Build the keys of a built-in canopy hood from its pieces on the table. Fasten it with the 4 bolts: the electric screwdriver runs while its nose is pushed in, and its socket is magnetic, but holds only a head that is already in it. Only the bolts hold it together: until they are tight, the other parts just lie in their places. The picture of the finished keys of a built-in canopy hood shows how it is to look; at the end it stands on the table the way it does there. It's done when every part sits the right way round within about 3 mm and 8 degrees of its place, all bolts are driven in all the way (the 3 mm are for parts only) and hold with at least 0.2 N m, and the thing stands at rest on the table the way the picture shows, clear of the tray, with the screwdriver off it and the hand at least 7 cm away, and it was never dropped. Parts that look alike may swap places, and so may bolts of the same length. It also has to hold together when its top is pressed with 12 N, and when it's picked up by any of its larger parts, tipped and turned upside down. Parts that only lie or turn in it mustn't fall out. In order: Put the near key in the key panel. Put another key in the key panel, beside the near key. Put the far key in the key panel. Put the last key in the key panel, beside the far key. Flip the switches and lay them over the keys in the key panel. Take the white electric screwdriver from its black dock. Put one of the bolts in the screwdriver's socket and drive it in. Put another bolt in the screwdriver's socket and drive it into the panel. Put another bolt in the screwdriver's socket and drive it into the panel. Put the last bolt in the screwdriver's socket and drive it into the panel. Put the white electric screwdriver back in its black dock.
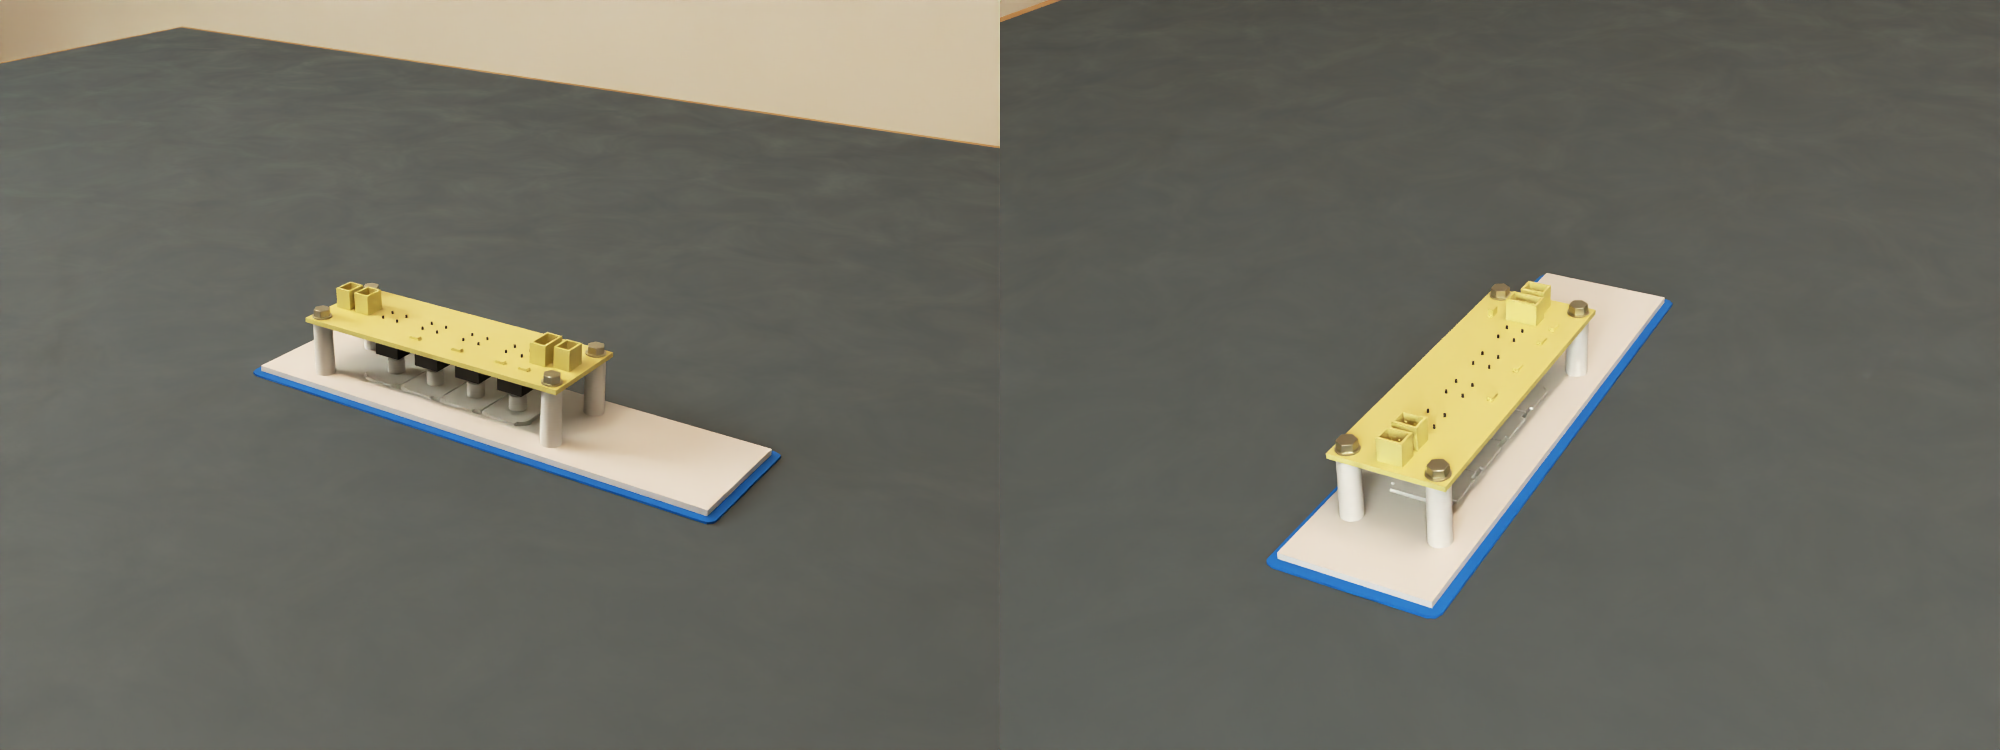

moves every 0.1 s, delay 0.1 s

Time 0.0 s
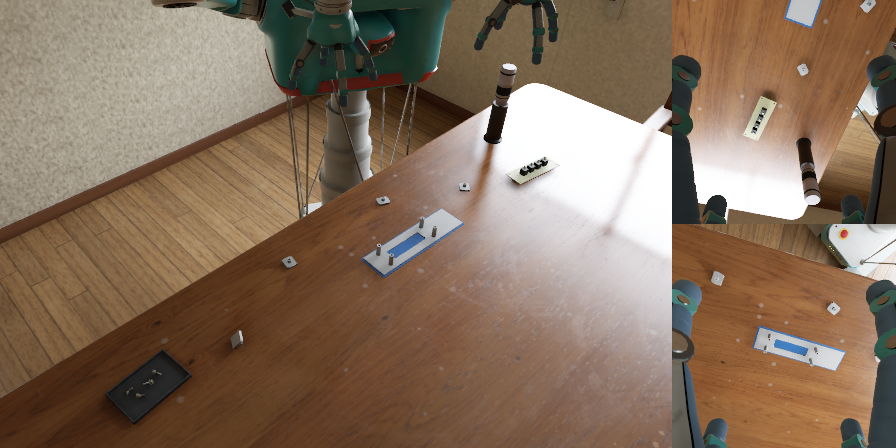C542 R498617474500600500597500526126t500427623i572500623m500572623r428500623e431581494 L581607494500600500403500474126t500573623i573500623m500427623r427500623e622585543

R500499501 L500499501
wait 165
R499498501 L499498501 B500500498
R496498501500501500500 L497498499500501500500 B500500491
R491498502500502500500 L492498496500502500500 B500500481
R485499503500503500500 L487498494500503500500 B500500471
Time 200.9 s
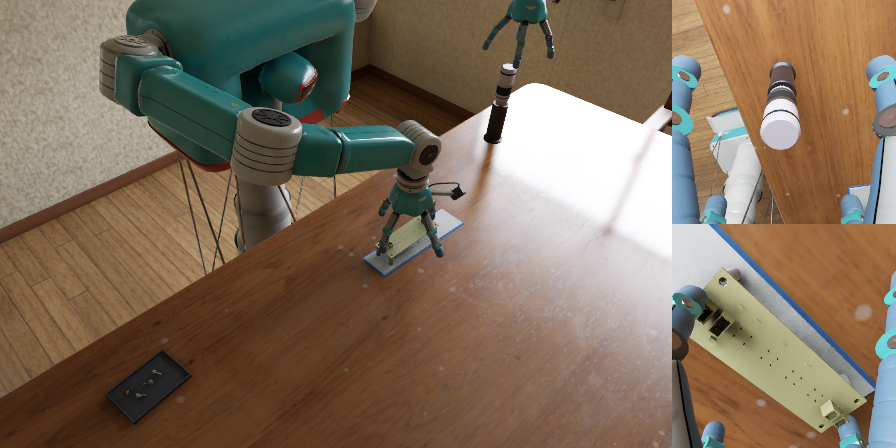C542 R537691456503600503425505434123t500432623i585500618m500568624r425500622e475615420 L604642560500600500596500474126t500572623i573500623m500427623r427500623e562586619

hold
hold
hold
hold
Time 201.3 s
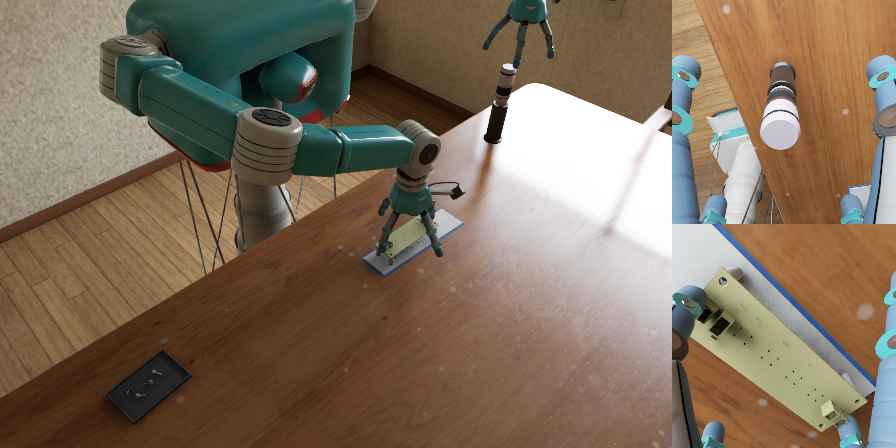C542 R537691457503600503425505434123t500432624i585500618m500568624r425500622e475615420 L604642560500600500596500474126t500572623i573500623m500427623r427500623e562586619

hold
hold
hold
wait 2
R499499501
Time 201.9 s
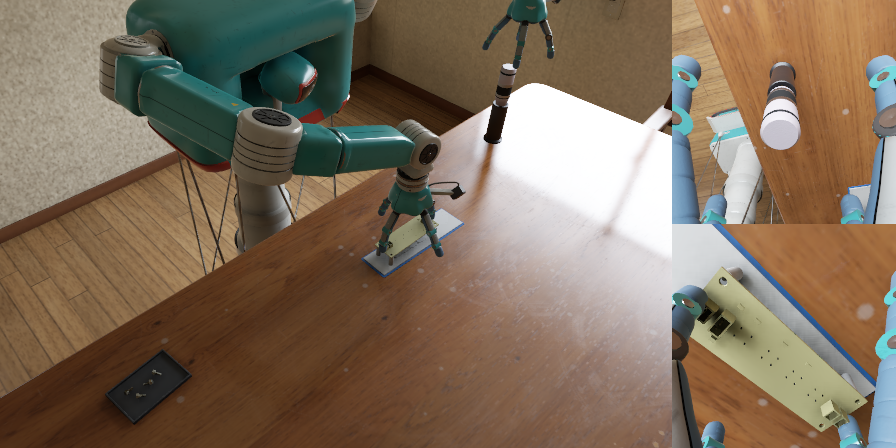C542 R537691457503600503425505434123t500432624i585500618m500568624r425500622e475615420 L604642560500600500596500474126t500572623i573500623m500427623r427500623e562586619

R499499502
R499498503
R499498503
R499499501
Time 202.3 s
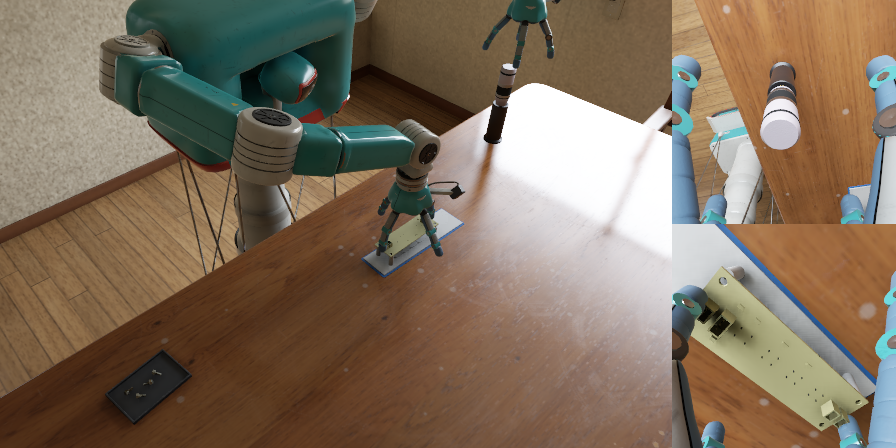C542 R536691457503600503425505434123t500432624i585500618m500568624r425500622e475615420 L604642560500600500596500474126t500572623i573500623m500427623r427500623e562586619

R497499499
R498499498
R502499497
R505498498
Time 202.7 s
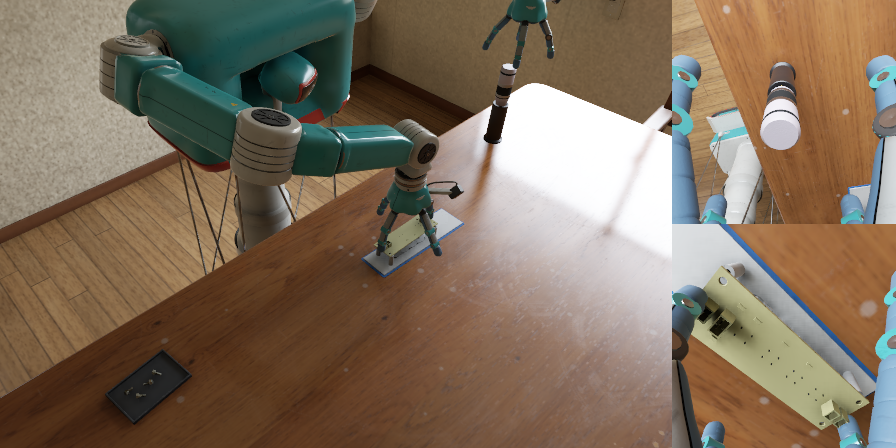C542 R536691457503600503425505434123t500432623i585500618m500568624r425500622e475615420 L604642560500600500596500474126t500572623i573500623m500427623r427500623e562586619

hold
R501498500
R498499499
hold
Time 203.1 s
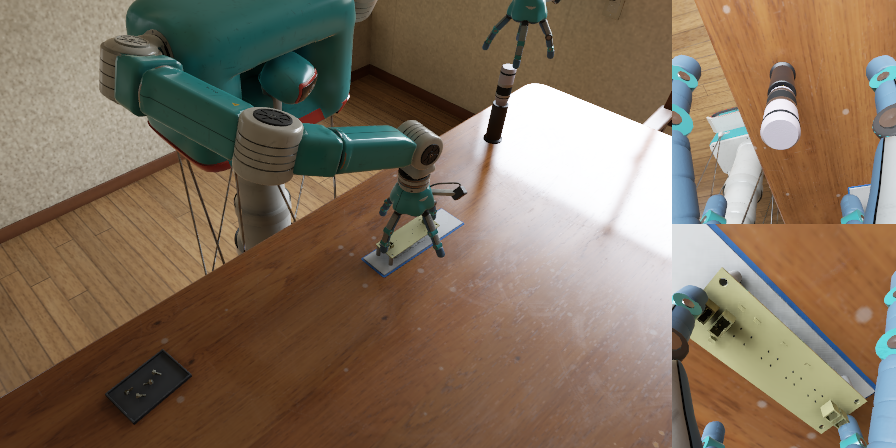C542 R537691457503600503425505434123t500432624i585500618m500568624r425500622e475615421 L604642560500600500596500474126t500572623i573500623m500427623r427500623e562586619

R500499500
R502499501
hold
R499499501
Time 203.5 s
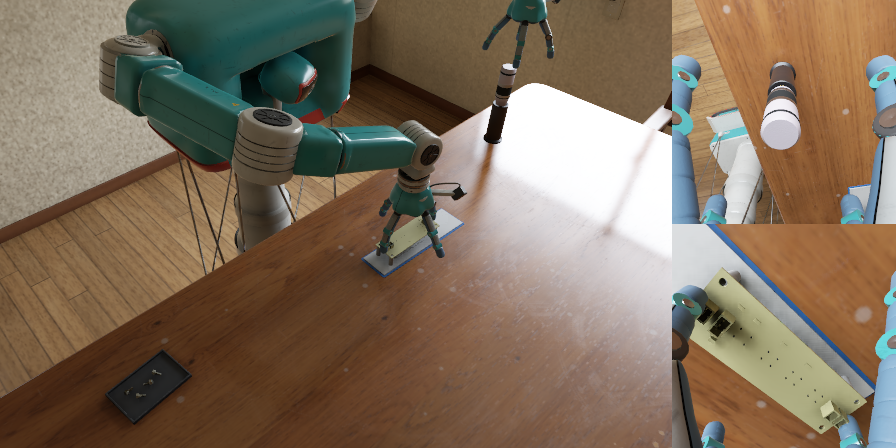C542 R537691456503600503425504434123t500432624i585500618m500568624r425500622e476615421 L604642560500600500596500474126t500572623i573500623m500427623r427500623e562586619

R495499502
R494499503
R498498503
R501498503
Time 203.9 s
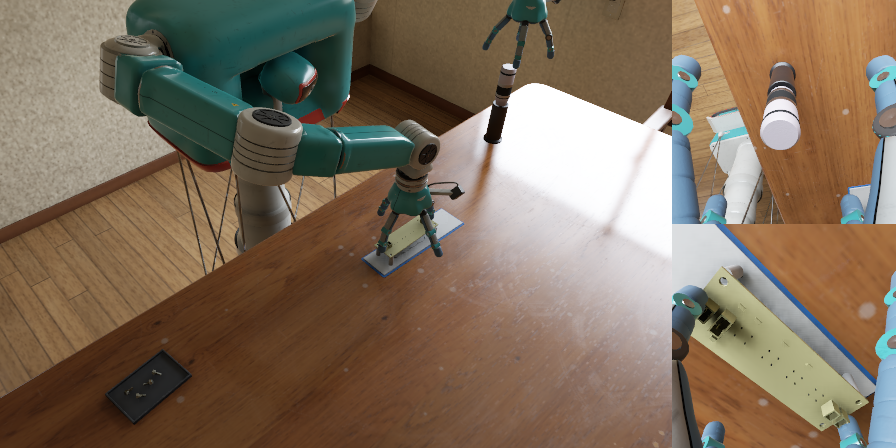C542 R536691457503600503425505434123t500432624i585500618m500568624r425500622e475615420 L604642560500600500596500474126t500572623i573500623m500427623r427500623e562586619

hold
R500498501
R498498499
R498499498500500500500
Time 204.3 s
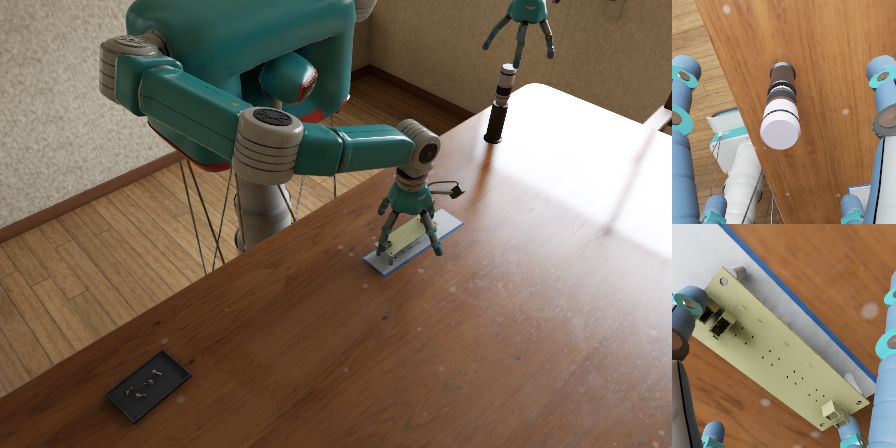C542 R536691458503600503425504434123t500432624i585500618m500568624r425500622e475615421 L604642560500600500596500474126t500572623i573500623m500427623r427500623e562586619

R501499498500500501500m500459502
hold
hold
R500498500499500500500
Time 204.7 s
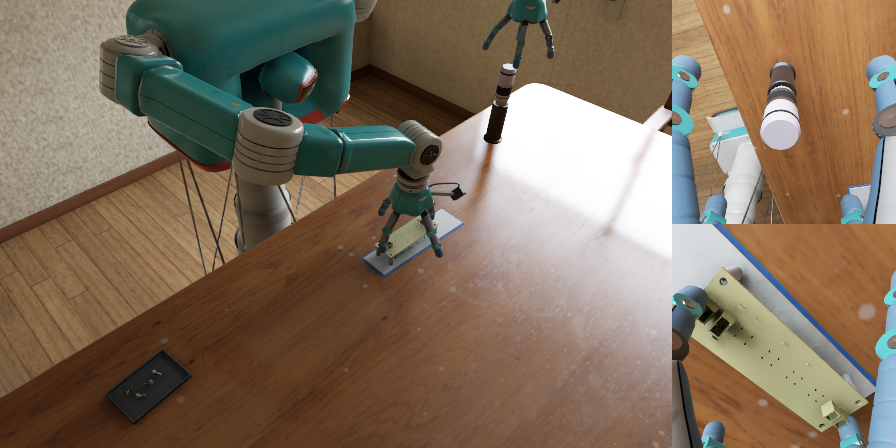C542 R537691457502600503425504434123t500432624i585500618m500568624r425500622e476616421 L604642560500600500596500474126t500572623i573500623m500427623r427500623e562586619

hold
hold
hold
hold
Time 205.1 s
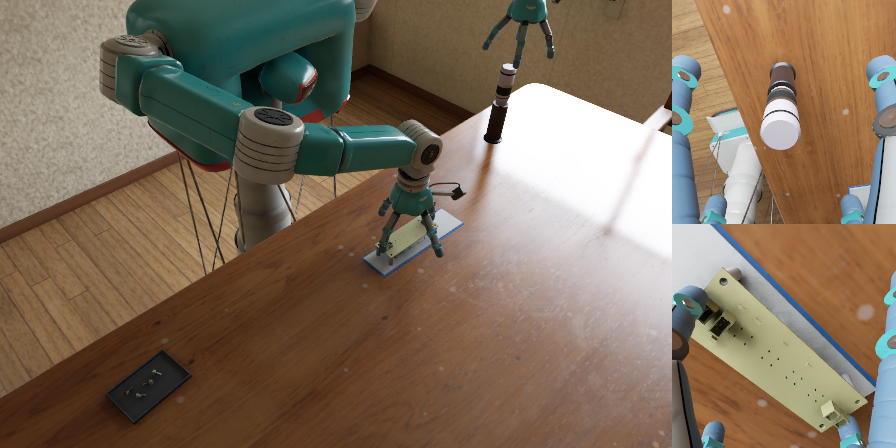C542 R537691457502600503425503434123t500432624i585500618m500568624r425500622e476615421 L604642560500600500596500474126t500572623i573500623m500427623r427500623e562586619

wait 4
R500499501
R500500502499500501500
hold
R500500500499500501500
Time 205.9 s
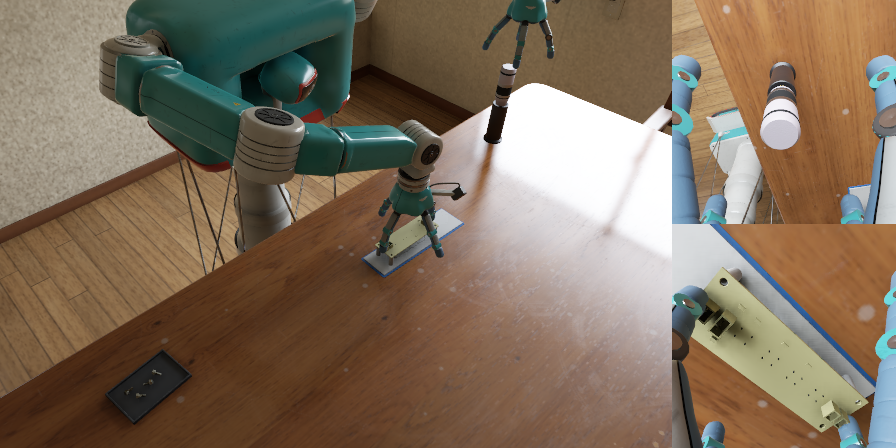C542 R537691457502600502425503434123t500432624i585500618m500568624r425500622e476616422 L604642560500600500596500474126t500572623i573500623m500427623r427500623e562586619

R500500500
R499500500
R499500500
R499501500
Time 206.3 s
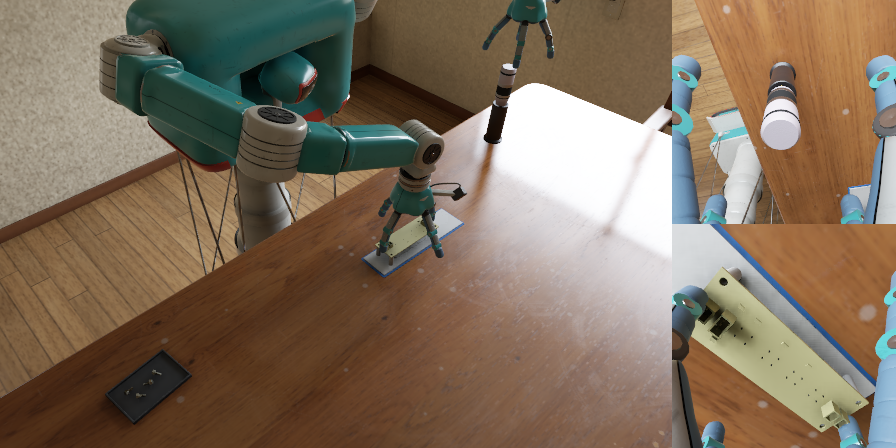C542 R537692457500600501425501434123t500432624i585500618m500568624r425500622e477616423 L604642560500600500596500474126t500572623i573500623m500427623r427500623e562586619

hold
hold
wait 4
Rt500528503
hold
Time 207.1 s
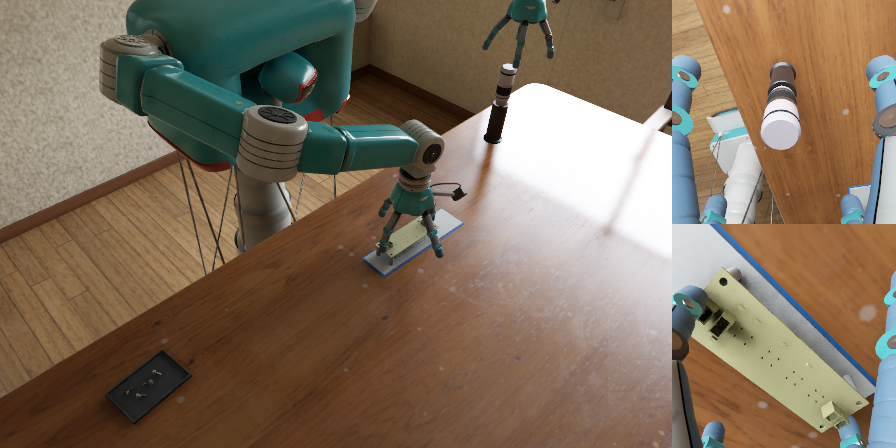C542 R537692457500600501425501434117t500435624i585500618m500565625r425500622e477616423 L604642560500600500596500474126t500572623i573500623m500427623r427500623e562586619

Rt500526501m500462500
Rt500524501m500464500
Rt500523502m500466501
Rt500522502m500469501
Rt500519502m500473502r499500499
R500499500500500500500t500506502i505500496m500487503r492500496
Rt500485495i513500490m500513496r481500488
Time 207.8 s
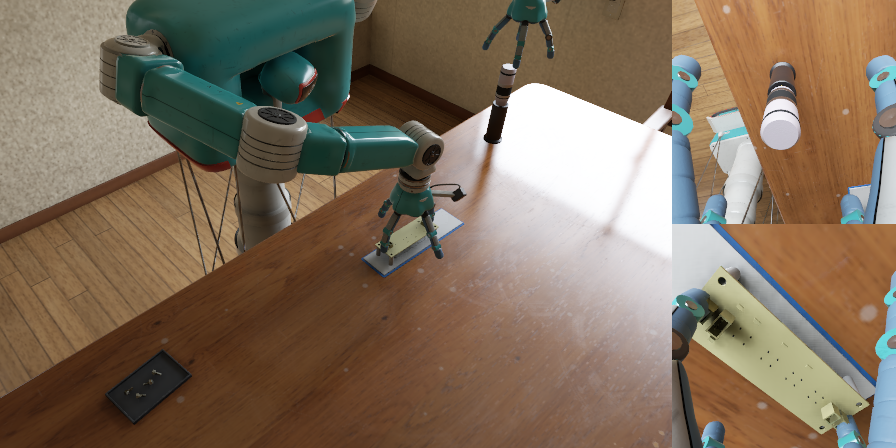C542 R537692457500600501425501434117t500434624i585500618m500564625r425500622e477616423 L604642560500600500596500474126t500572623i573500623m500427623r427500623e562586619

Rt500470484i518500484m500532483r476500483
Rt500469482i516500484m500535480r478500482
Rt500476482m500528480r485500486
Rt500487488m500515487
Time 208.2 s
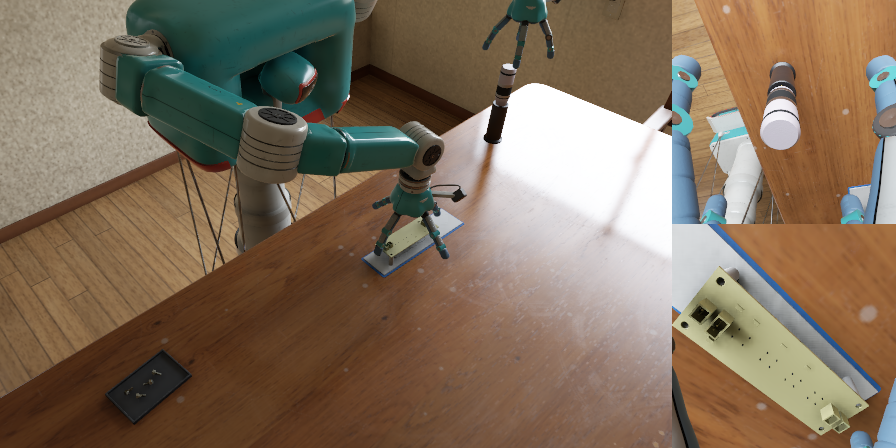C542 R537693457500600501425501434126t500408612i600500604m500589614r403500607e477616423 L604642560500600500596500474126t500572623i573500623m500427623r427500623e562586619

Rm500508491
Rt500497496
hold
hold
Rt500499499
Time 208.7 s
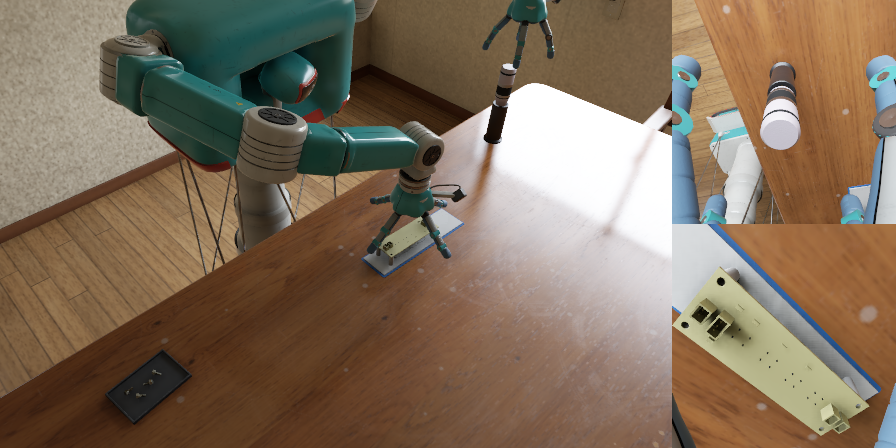C542 R537693457500600501425501434126t500396600i602500603m500603602r397500601e477616423 L604642560500600500596500474126t500572623i573500623m500427623r427500623e562586619

hold
hold
R499498501
hold
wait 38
